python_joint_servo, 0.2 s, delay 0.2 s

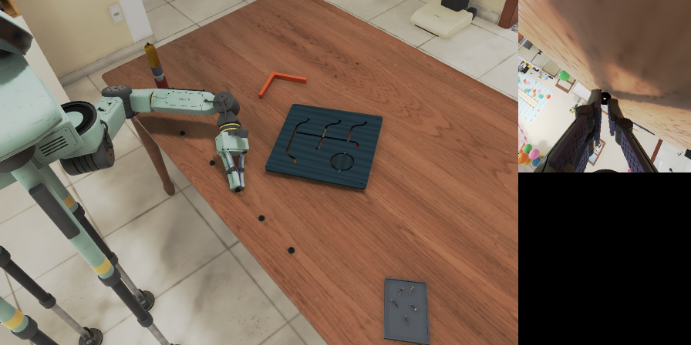R joints -66 70 97 116 -131 -71 -136, 538 -163 24, -44 -79 -43, 85 -20 -49, 8. Torso joints 596. Base. Camera 198 -920 1014, 31 57 -76, 80 -59 -11
arm.servo_j([-1.145, 1.224, 1.700, 2.033, -2.282, -1.238, -2.368])
arm.gripper.move(0.008)
torso.move(0.596)
base.move(0.000, 0.000, 0.000)

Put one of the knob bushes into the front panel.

arm.servo_j([-1.159, 1.220, 1.700, 2.008, -2.288, -1.269, -2.342])
arm.gripper.move(0.023)
